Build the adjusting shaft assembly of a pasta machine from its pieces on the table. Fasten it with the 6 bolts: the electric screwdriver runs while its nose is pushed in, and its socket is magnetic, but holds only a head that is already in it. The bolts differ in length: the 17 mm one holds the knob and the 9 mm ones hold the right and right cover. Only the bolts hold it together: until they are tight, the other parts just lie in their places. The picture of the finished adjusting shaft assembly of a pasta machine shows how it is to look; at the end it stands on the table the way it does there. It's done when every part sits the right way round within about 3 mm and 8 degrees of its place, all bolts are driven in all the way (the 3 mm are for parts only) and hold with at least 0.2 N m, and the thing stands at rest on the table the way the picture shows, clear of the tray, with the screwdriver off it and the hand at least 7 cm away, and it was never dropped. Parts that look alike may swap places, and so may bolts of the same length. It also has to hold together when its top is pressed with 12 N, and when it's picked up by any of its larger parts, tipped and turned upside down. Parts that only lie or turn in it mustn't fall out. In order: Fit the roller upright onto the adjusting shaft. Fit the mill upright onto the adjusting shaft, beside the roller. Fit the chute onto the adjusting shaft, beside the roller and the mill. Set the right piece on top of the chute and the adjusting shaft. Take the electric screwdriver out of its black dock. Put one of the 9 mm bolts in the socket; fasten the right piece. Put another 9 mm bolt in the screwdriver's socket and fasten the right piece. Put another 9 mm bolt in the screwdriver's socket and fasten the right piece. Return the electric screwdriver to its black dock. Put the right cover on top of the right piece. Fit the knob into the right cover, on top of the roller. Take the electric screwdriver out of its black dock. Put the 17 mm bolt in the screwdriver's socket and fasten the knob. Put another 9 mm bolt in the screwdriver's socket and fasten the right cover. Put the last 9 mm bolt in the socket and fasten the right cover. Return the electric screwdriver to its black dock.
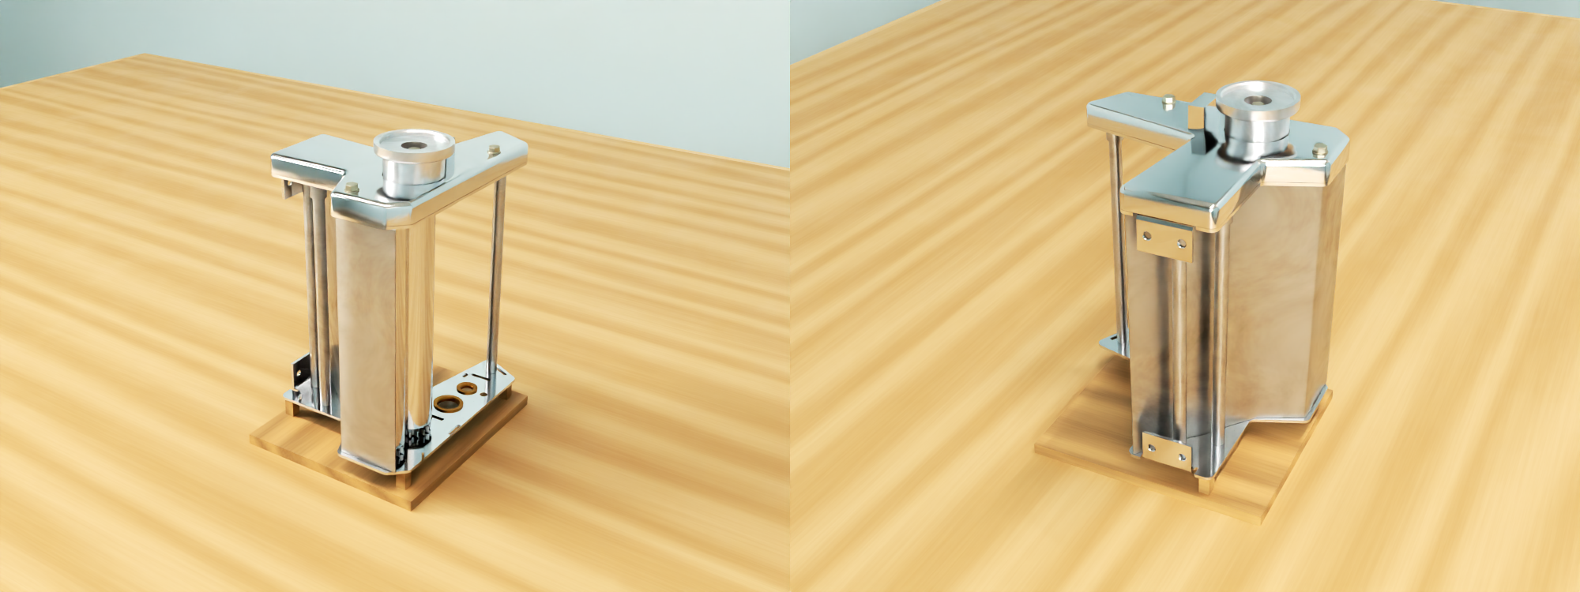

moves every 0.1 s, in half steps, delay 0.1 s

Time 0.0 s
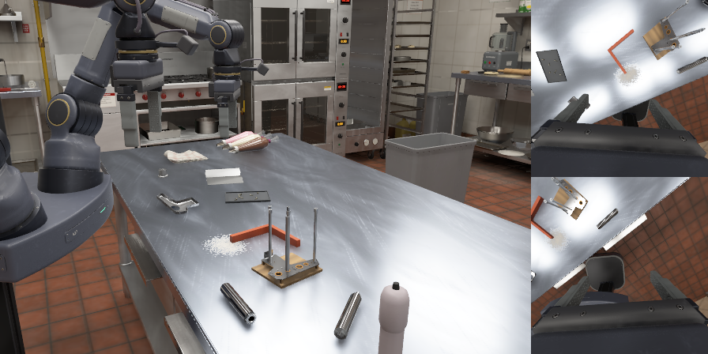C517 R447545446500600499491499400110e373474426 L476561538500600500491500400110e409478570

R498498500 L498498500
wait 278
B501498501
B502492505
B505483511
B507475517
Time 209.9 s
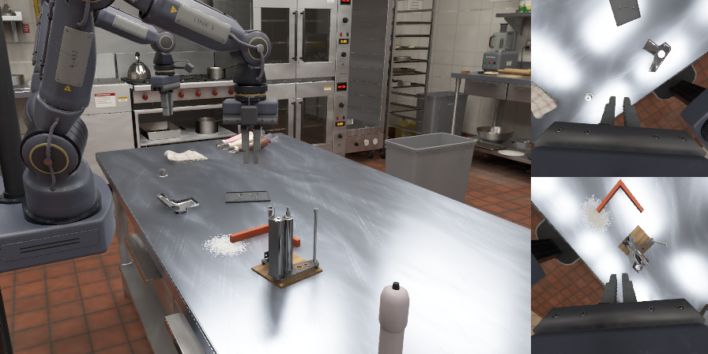C517 R495567482500600500600500494009e430478448 L421566630501600500468500405013e357477596

B500428500
B499424500
B500423499
B500423499
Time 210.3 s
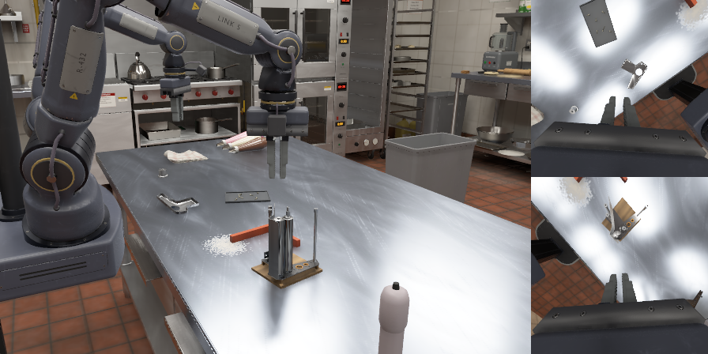C517 R507567458500600500600500494009e440478429 L433567607501600500468500405013e367477576

B500424500
B499426500
B499427500
B500432500
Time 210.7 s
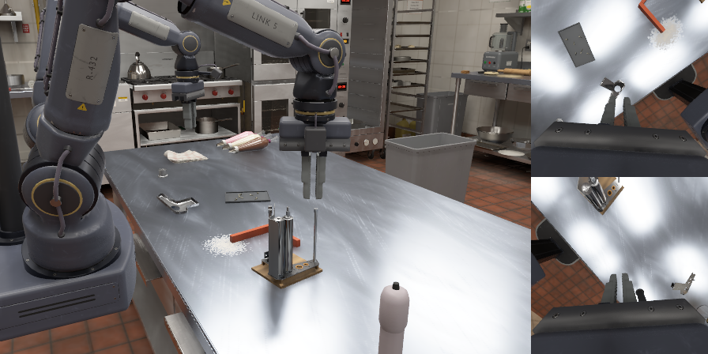C517 R522567426500600500600500494009e457478394 L448566575501600500468500405013e384477541

B500434500
B500439500
B500444500
B500448500
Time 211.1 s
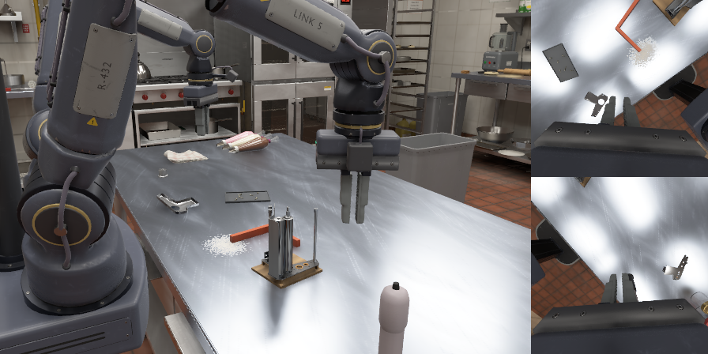C517 R532567406500600500600500494009e466478376 L458567555501600500468500405013e393477523

B499457500
B499463500
B500469500
B500477500
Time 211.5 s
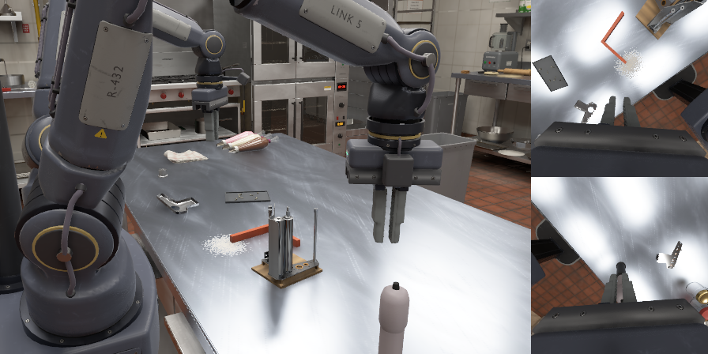C517 R540567390500600500600500494009e475478359 L466566539501600500468500405013e401477506

B500485500
R496498500 B500493500
hold
hold
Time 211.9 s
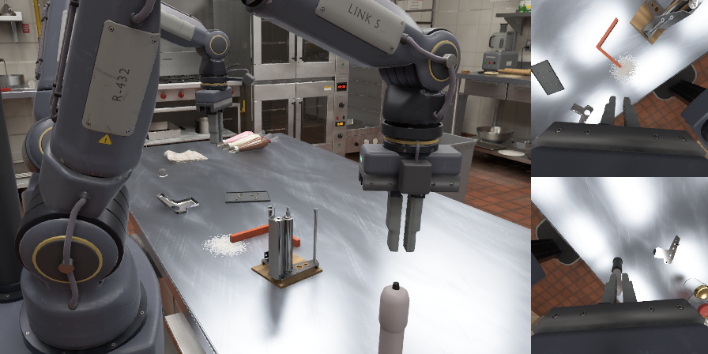C517 R542567385500600500600500494009e478478352 L469566534501600500468500405013e405477500

hold
hold
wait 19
R504506498500496500540
R522524495500488502540
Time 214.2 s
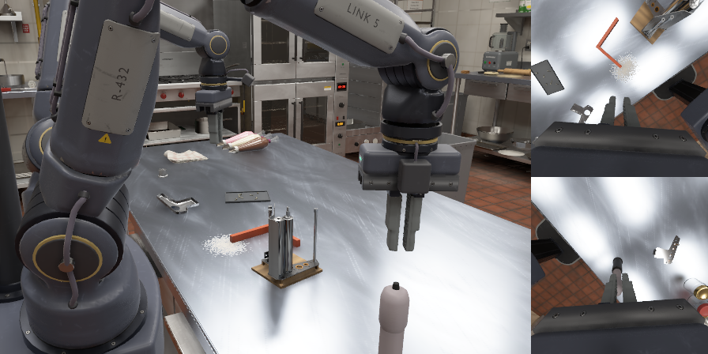C517 R542567385500600500600500494009e478478352 L468567534501600500468500405013e405477500

R542544491500478502540
R551556489502470504540
R553558486502464504540
R551556489502462504537
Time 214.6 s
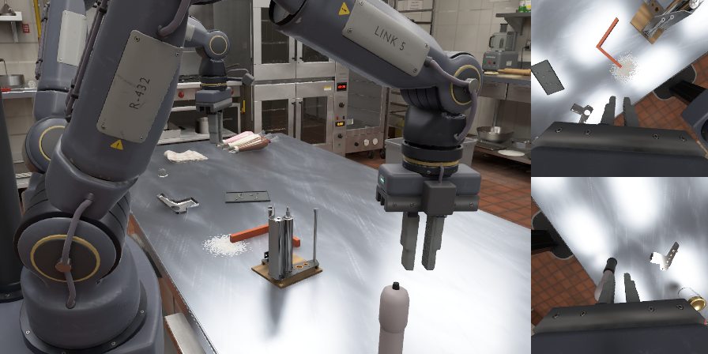C517 R550575384498600500600502508023e487482354 L468567534501600500468500405013e405477500

R547550491502462502500
R545550489502462502500
R541546489502462502500
R542546491504462504500
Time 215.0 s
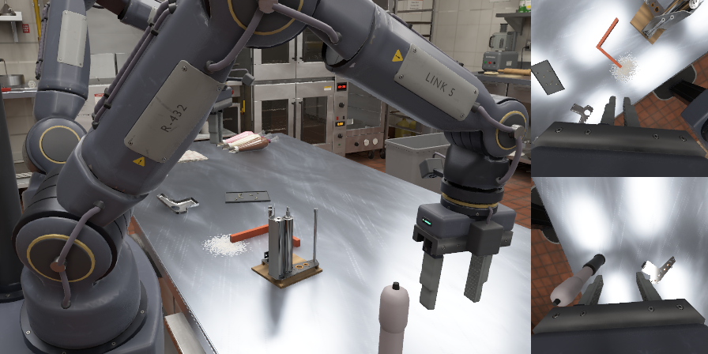C517 R561587381494600501592505538060e501493354 L468566534501600500468500405013e405477500

R542546491504462504500
R542546491504462502500
R542546491504462502500
R542544491504462502500
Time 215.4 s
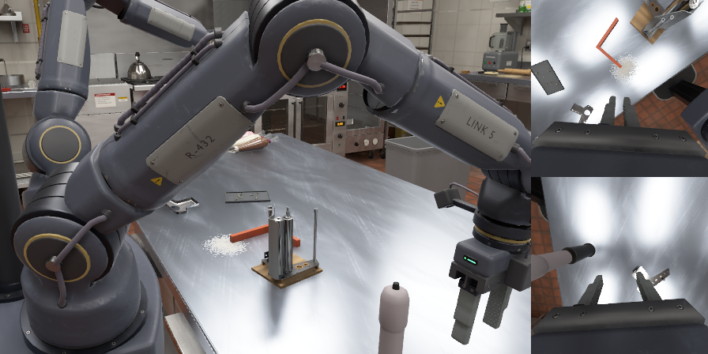C517 R569596380491600502581506559060e509501354 L469566534501600500468500405013e404477500

R541546489504464504500
R543546491506464504500
R545550491506462502500
R547552491506462502500
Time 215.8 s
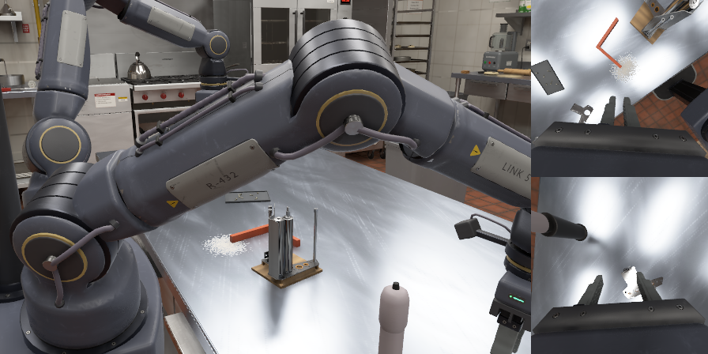C517 R579607378487599503559505580060e520518355 L468566534501600500468500405013e404477500

R548554493506464502500
R547560491506466502500
R542564491504470502500
R524560494502480500500
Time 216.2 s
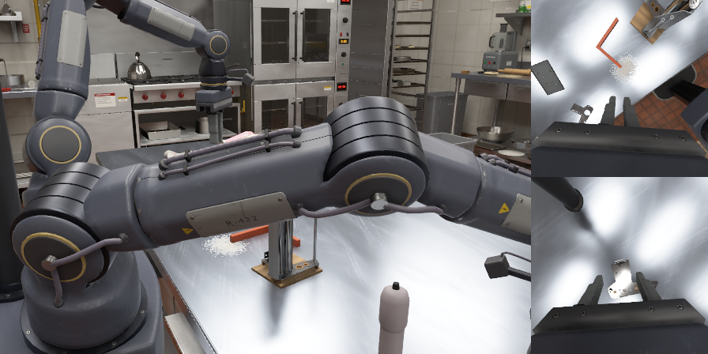C517 R588617376484599504539503592060e525532358 L468566534501600500468500405013e404477500

R506548500502488500500
R498524500
R498506500
hold
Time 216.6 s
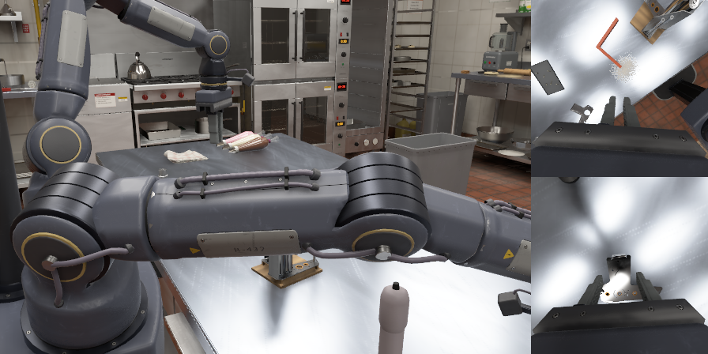C517 R591628375483598504529502596060e528544361 L469566534501600500468500405013e404477500

hold
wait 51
R498504500
R496512500500500498500
R494520500
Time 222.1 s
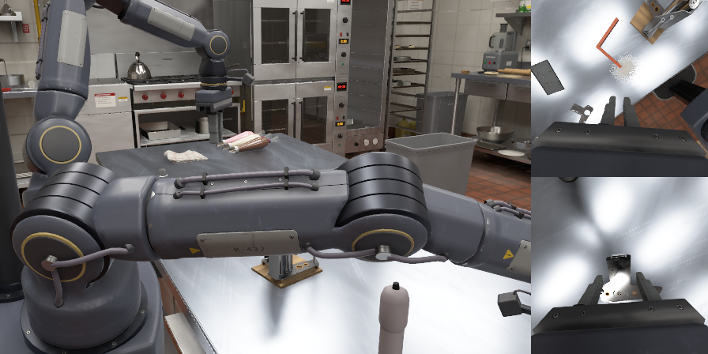C517 R592628375483599504530502595060e528544361 L468566534501600500468500405013e404477500

R494520500
R496516500
R498506500500502498500
hold
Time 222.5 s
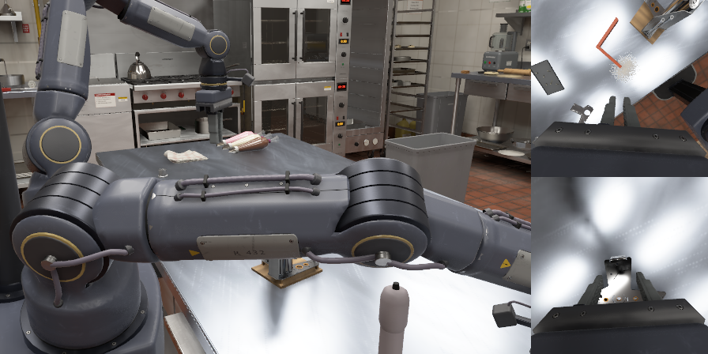C517 R591632376484599504530501595060e528546361 L468566534501600500468500405013e404477500

hold
R498498500500500500460
R498498500500500500460
R496498500500500500460
hold
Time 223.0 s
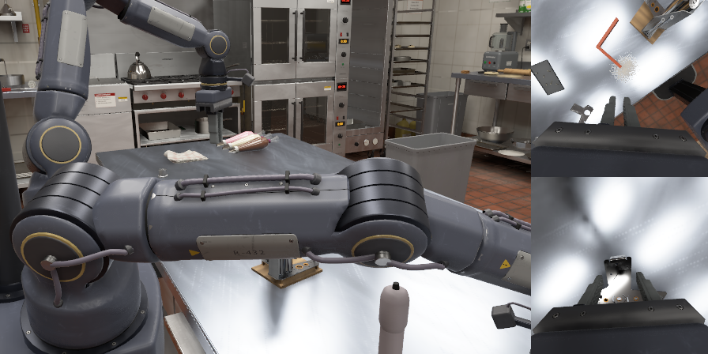C517 R591632376485599504530501595060e528545361 L469566534501600500468500405013e404477500

hold
R498498500500500500460
R498498500500500500490
R498498500500500500490
R498498500500500500490
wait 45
R498480500 L501504492498490498500
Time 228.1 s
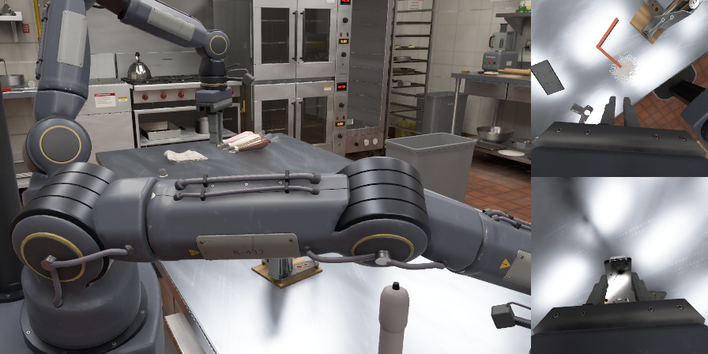C517 R591632376484599504530501595042e528545361 L468566534501600500468500405013e404477500

R496450500 L505512482494476496500
R492420507500502498500 L506518474490468495500
R487404517500506498500 L506518474487464493500
R482396525498508498500 L506518476487464493500
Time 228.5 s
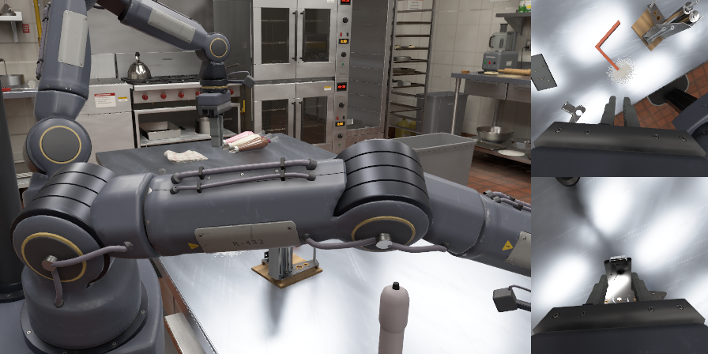C517 R590621376485599504531501595042e526534359 L470569530503600495484496401013e405477500

R478392530498510498500 L508516477488462495500
R476396532498510498500 L506516478488464495500
R472398534498510500500 L506514478488464495500
R467402540498510498500 L505514478486464497500
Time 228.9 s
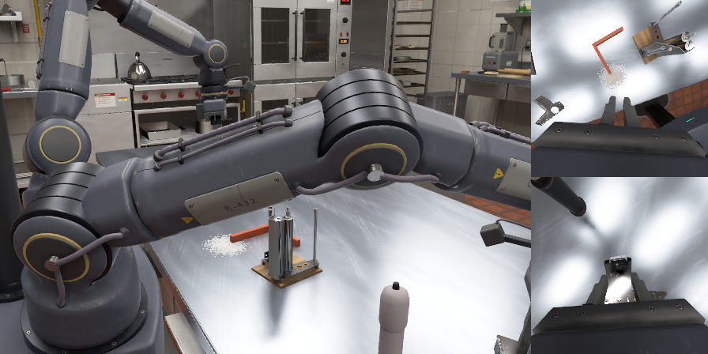C517 R587603382487599503537502593042e522522359 L472572526508599489507489401013e405477500

R461410549498512498500 L507512480484464499500
R454422559498512498500 L507512480484464499500
R447436570498512498500 L507512482484464499500
R439456576498512498500 L505512482484466499500
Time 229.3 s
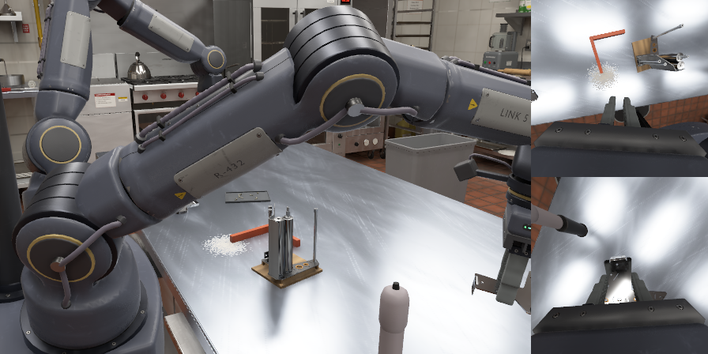C517 R579585392489599502545503589042e515508362 L473575522513597482532478408013e406477501

R437472580500512498500 L505512482484466499500
R434484587500512498500 L505512480484464501500
R434492585498514496500 L505512480484466501500
R432498587498514496500 L505510482482466501500
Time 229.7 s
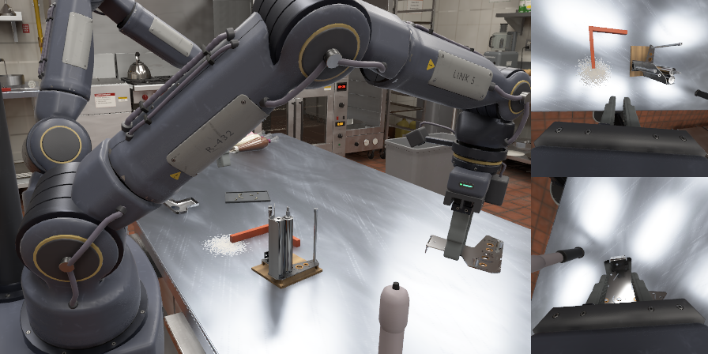C517 R567578408491600502552503585042e509499366 L475578518519595475554469422013e407478501

R432498587498514496500 L505510484482466501500
R436498585498512498500 L505510482482466503500
R438496584500512498500e492492537 L507510482480466505500
R437498582500514498500 L507508482480468505500
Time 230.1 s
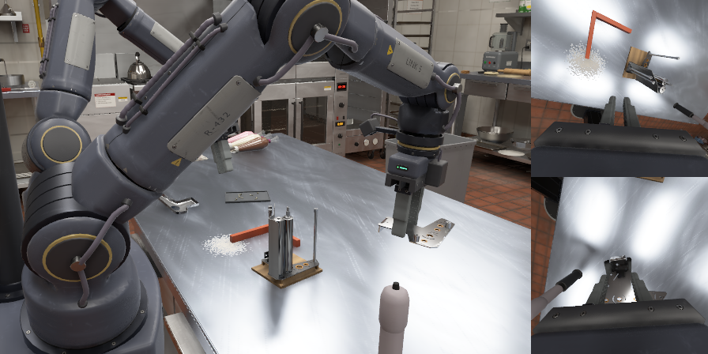C517 R554578426493600501560503580042e505494373 L476581514524592468571461442013e408478502

R436500585500514496500 L505508482480468505500
R434500585498512496500 L505510482480468505500
R434498585500512496500 L505510482478468505500
R436496585500512498500 L505510482478468505500
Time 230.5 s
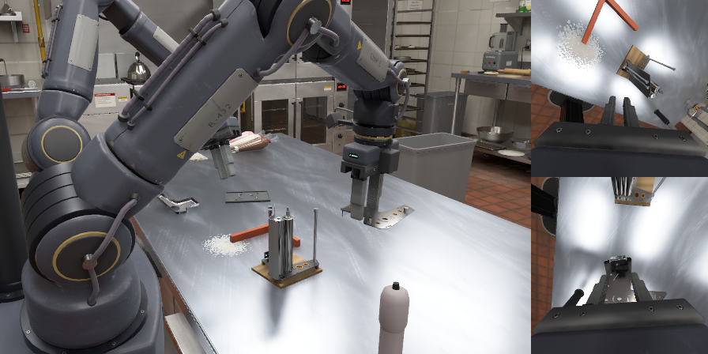C517 R541578444496600500568502573042e503492382 L477583511528588461584458466013e410479504

R435498583500512498500 L505508482478470507500
R436498585498512498500 L505508482478470507500
R436500587500512496500 L505508482478470507500
R435502583500510496500 L505508482479470509500
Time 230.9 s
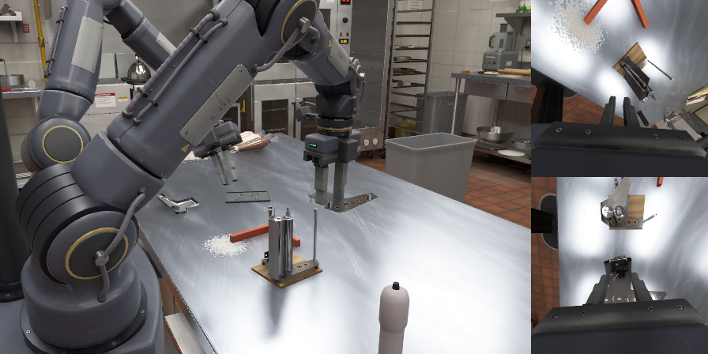C517 R527578464498600499575502566042e499493398 L479585507534582454591460496013e412481506

R434504585500510496500 L505510480477470510500
R435512583500510498500 L505510480475472510500
R437520580500510498500 L505510482475472510500
R448526568 L507508482477474512500
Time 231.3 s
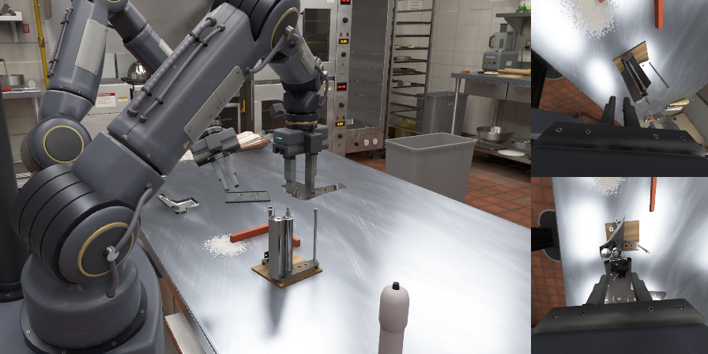C517 R516580480500600499579500561042e496495409 L480587504538577449593467518013e414482507

R458528555502506498500 L507508482477474512500
R472532534 L507508480475474512500
R485534515 L505510480475474514500
R496526502 L505508480475474514500
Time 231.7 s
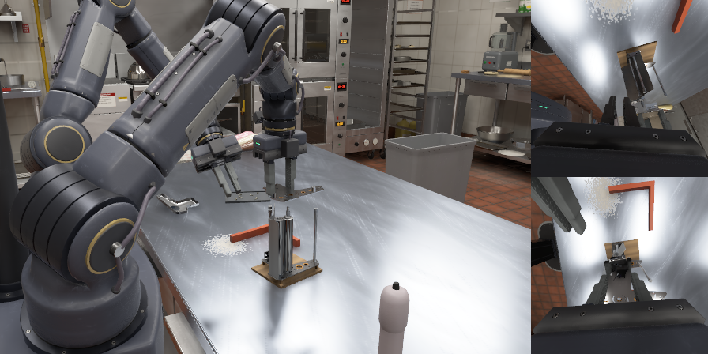C517 R507586492501600499582499558042e492500420 L481589500542571443589480540013e416484510

R500512498500500500500 L505508480473474514500
L507510480473474514500
L507510480473478514500
L506510478473478514500
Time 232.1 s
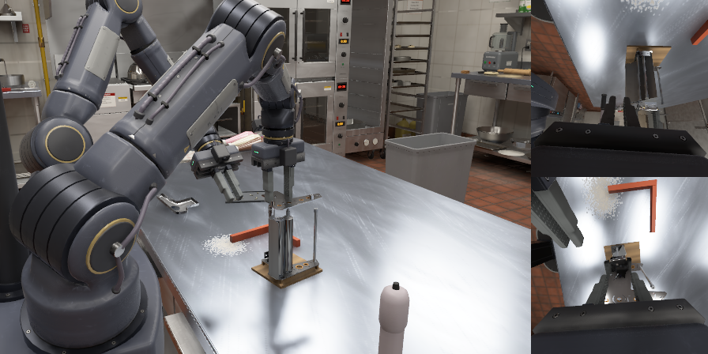C517 R506590493501600499582499558042e492502421 L483591497545565439581498558013e419487512

L507510480473478514500
L507510480473478516500
L507510480473480516500
L506512478473480516500
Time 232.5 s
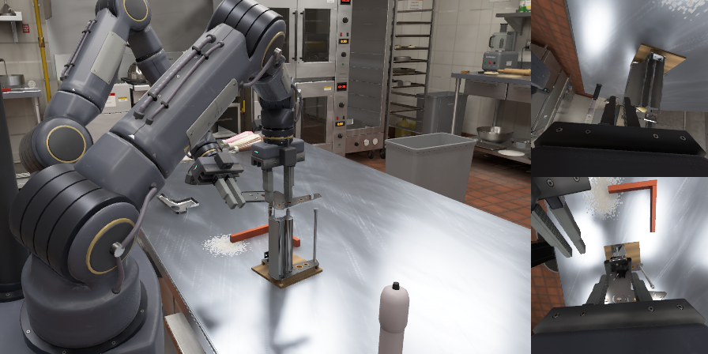C517 R506590493501600499582499558042e492502421 L484594493549557434570519568013e423491516

R498498496 L506512478471480516500
L508512475471480518500
L508514473471482518500
L508516471471484518500
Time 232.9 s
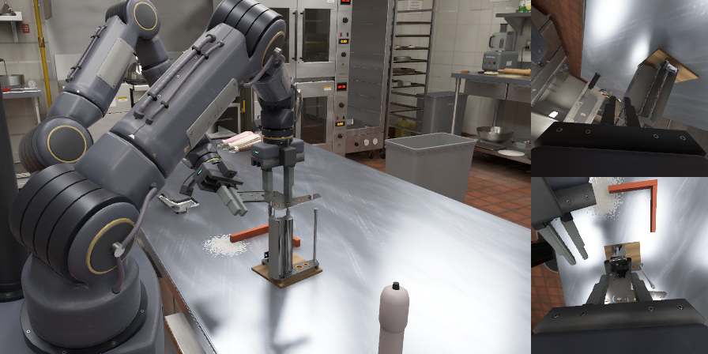C517 R506590493501600499582499558042e492502421 L486596489552550430556541571013e427495519

L508516473471484518500
L505510480479488513500
L501504488488494507500
L500500494
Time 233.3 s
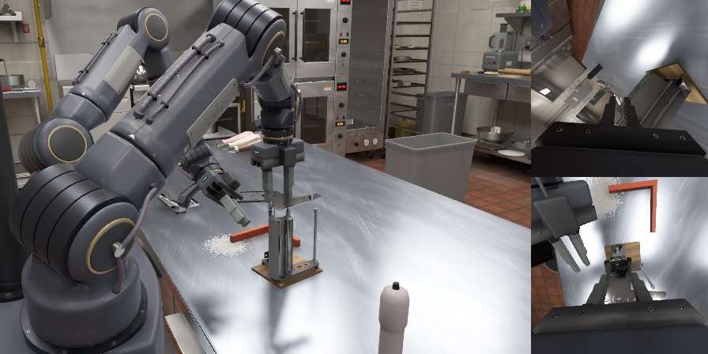C517 R506590493501600499582499558042e492502421 L488600484554542427543561567013e431500522

hold
hold
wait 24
R500500498500502500500
R500504498502506502500
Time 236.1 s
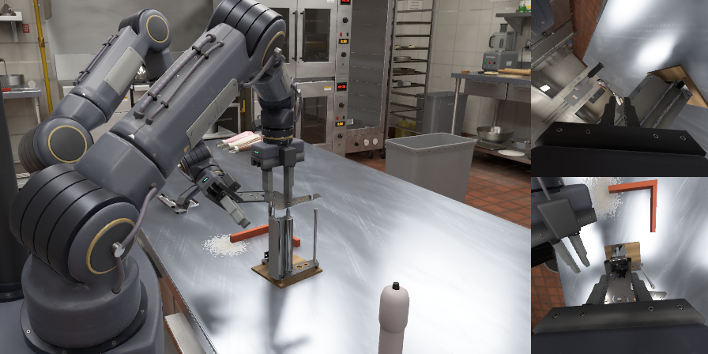C517 R506590493501600499582499557042e492502421 L488600483554542427542562566013e432501522

R500506498502506504500
R500506496
R500506498
R498506498
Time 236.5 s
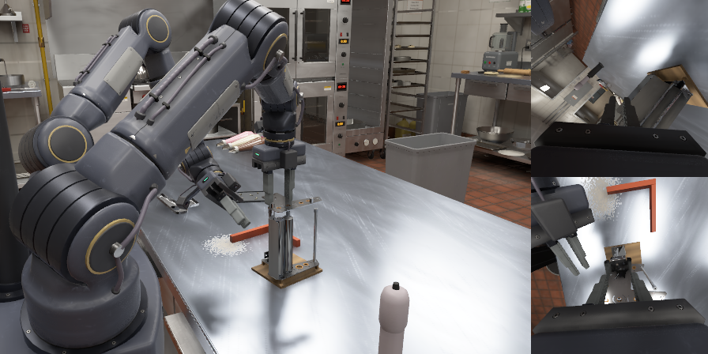C517 R506591493499600500583500555042e493503421 L488600483554542427542562566013e432501522

R500506498
R500504496
R500504496
hold
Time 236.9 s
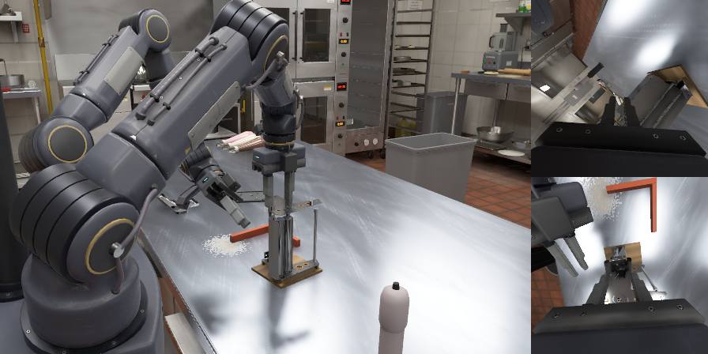C517 R506593493499600500583500555042e493503421 L488600483554542427542562566013e432501522

hold
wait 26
R498500496
hold
R498500496
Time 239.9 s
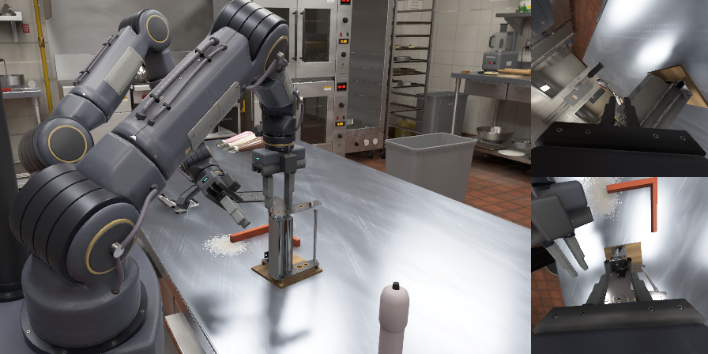C517 R506593493499600500583500555042e493503421 L488600483554542427542562566013e432501522

hold
hold
R500498498
hold
R500500498
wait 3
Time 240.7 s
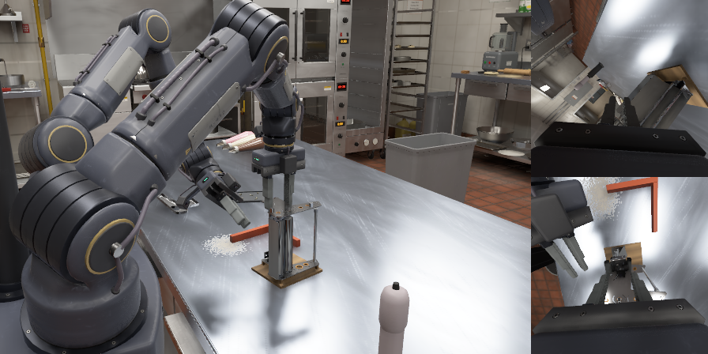C517 R506594493499600500583500555042e493503422 L488600483554542427542562566013e432501522

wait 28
R498500496
hold
R498502496
R498502498500502500500
hold
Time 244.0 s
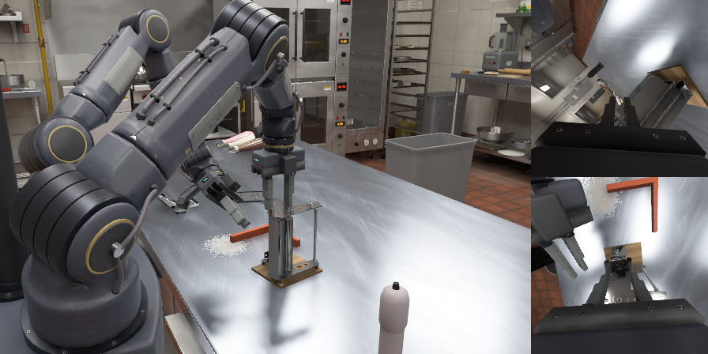C517 R506594493500600500583500555042e493503422 L488600483554542427542562566013e432501522

hold
R498498496
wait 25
R498500496
R500504498
R500508498
R500508498
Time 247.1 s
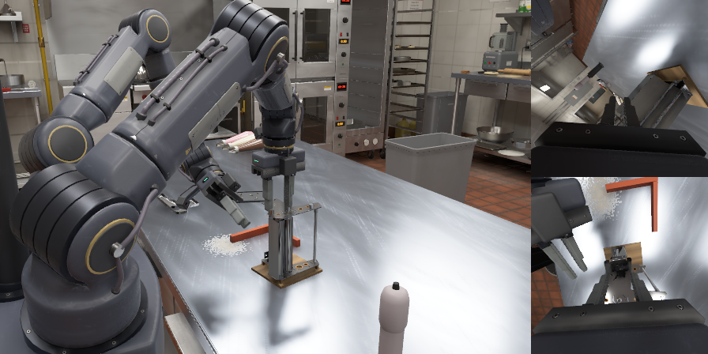C517 R506595493500600500584500555042e493504422 L488600483554542427542562566013e432501522

hold
R500500498
hold
hold
hold
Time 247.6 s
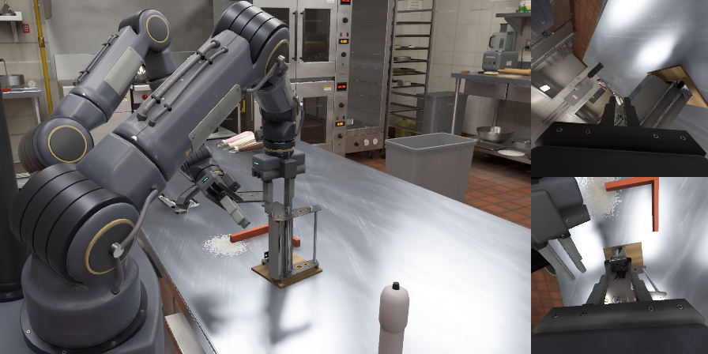C517 R506596493499600500584501555042e494505422 L488600483554542427542562566013e432501522

hold
R500500498
R500502498
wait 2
R498502498502498500500
R498502496502494500500
